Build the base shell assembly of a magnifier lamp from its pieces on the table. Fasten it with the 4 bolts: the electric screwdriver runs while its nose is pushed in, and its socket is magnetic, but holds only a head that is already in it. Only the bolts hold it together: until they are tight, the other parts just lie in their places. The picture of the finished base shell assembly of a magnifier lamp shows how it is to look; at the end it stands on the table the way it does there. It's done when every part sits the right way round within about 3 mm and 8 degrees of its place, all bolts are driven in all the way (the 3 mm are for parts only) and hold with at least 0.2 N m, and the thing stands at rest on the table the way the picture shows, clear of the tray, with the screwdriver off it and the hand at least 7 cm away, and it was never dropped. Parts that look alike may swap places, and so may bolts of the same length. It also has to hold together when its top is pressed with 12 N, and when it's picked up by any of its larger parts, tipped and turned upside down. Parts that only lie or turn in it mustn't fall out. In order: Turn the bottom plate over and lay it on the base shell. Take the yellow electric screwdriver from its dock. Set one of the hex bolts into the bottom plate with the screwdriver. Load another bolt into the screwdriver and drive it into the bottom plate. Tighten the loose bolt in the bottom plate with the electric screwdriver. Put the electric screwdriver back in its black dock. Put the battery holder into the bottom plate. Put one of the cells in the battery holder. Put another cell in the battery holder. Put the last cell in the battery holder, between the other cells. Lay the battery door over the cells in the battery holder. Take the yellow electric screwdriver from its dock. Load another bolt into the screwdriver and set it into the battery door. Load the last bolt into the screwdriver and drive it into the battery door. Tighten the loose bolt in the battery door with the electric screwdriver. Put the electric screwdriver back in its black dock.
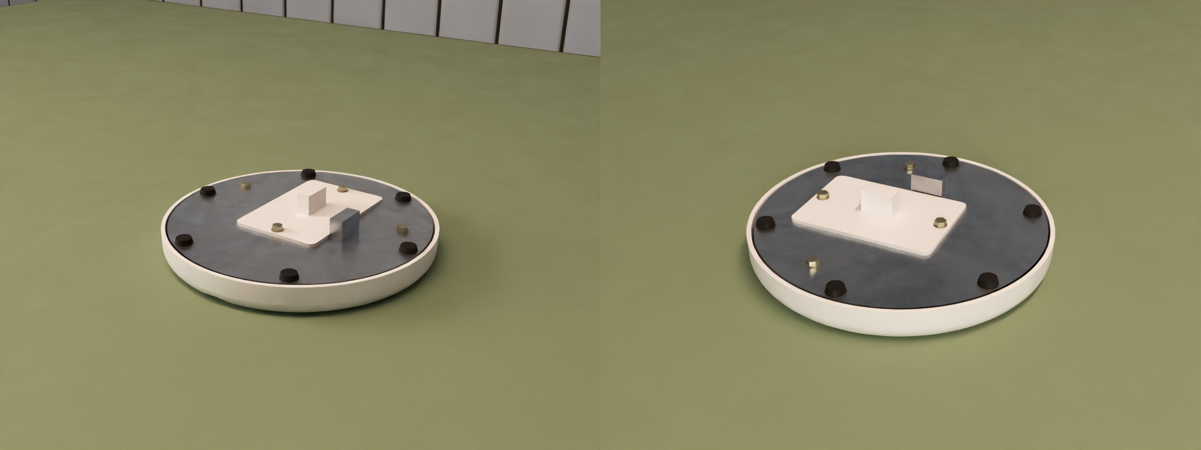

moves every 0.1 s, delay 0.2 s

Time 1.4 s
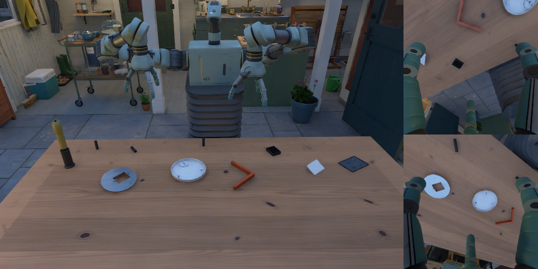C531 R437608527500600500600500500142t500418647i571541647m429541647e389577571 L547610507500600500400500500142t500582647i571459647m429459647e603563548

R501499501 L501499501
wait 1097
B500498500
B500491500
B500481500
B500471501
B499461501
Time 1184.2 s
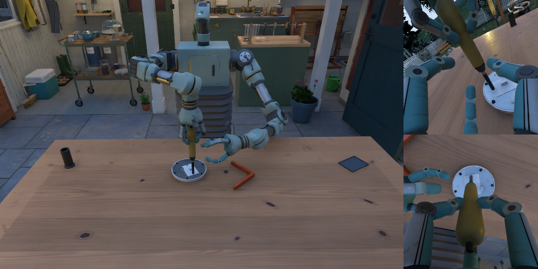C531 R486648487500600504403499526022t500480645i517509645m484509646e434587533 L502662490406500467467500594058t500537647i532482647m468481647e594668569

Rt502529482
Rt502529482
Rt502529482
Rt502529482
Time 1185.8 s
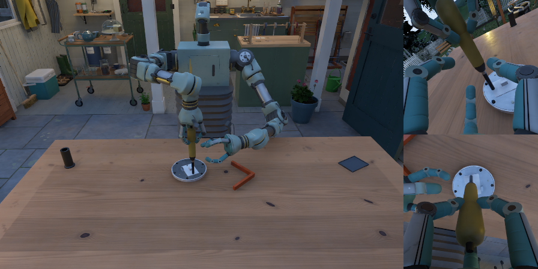C531 R486648487500600504403499526022t500480645i517509645m484509646e434587533 L502662490406500467467500594058t500537647i532482647m468481647e594668569

Rt502529482
Rt502529482
Rt502529482
Rt502529482
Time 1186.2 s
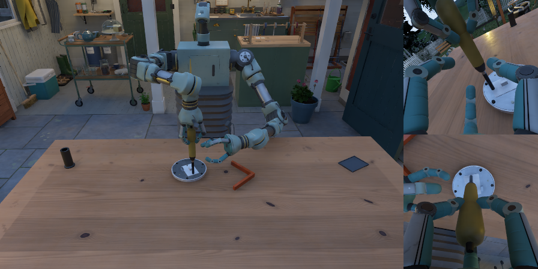C531 R486648487500600504403499526022t500480645i517509645m484509646e434587533 L502662490406500467467500594058t500537647i532482647m468481647e594668569

Rt502529482
Rt502529482
Rt502529482
Rt502529482
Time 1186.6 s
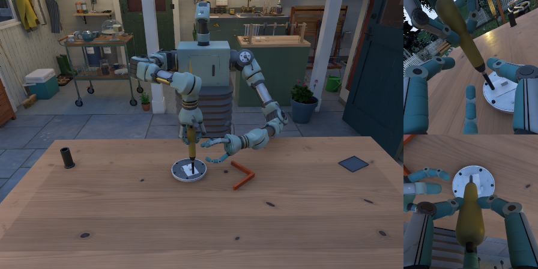C531 R486648487500600504403499526022t500480645i517509645m484509646e434587533 L502662490406500467467500594058t500537647i532482647m468481647e594668569

Rt502529482
Rt502529482
Rt502529482
Rt502529482
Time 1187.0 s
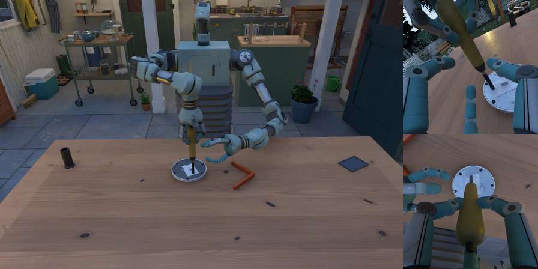C531 R486648487500600504403499526022t500480645i517509645m484509646e434587533 L502662490406500467467500594058t500537647i532482647m468481647e594668569

Rt502529482 L497499500
Rt502529482 L493499499
Rt502529482 L487499497
Rt502529482 L481498494
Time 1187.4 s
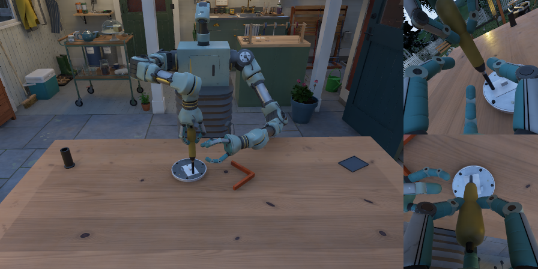C531 R486648487500600504403499526022t500480645i517509645m484509646e434587533 L502662490406500467467500594058t500537647i532482647m468481647e594668569

Rt502529482 L477499493
Rt502529482 L476499492
Rt502529482 L476499492
Rt502529482 L479498493
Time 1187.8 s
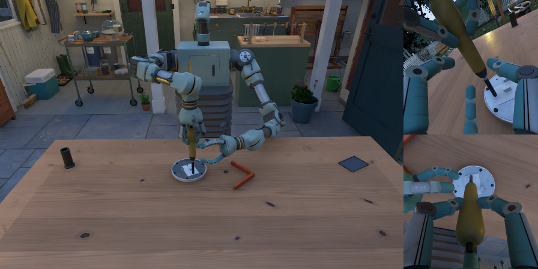C531 R486648487500600504403499526022t500480645i517509645m484509646e434587533 L496662488406500467467500594058t500537647i532482647m468481647e590669567

Rt502529482 L483499495
Rt502529482 L488499497
Rt502529482 L493498498
Rt502529482m527482480
